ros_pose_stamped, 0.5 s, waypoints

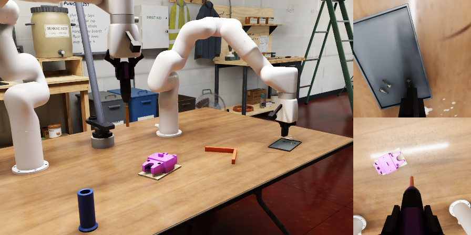R 363 -86 361, 0 0 -100, -17 -99 0, 32. L 513 632 52, 0 0 -100, -100 7 0, 0. Camera 1303 -649 472, -75 62 -24, 64 77 -2
right_pose: {position: {x: 0.3630, y: -0.0857, z: 0.3614}, orientation: {x: 0.996, y: -0.084, z: -0.001, w: 0.002}}
right_gripper: {position: 0.0320}
left_pose: {position: {x: 0.5127, y: 0.6320, z: 0.0524}, orientation: {x: -0.681, y: 0.732, z: 0.002, w: 0.000}}
left_gripper: {position: 0.0000}

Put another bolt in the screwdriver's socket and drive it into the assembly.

right_pose: {position: {x: 0.3630, y: -0.0857, z: 0.3625}, orientation: {x: 0.997, y: -0.084, z: -0.001, w: 0.002}}
right_gripper: {position: 0.0000}
left_pose: {position: {x: 0.5117, y: 0.6380, z: 0.0454}, orientation: {x: -0.680, y: 0.733, z: 0.003, w: -0.001}}
left_gripper: {position: 0.0090}
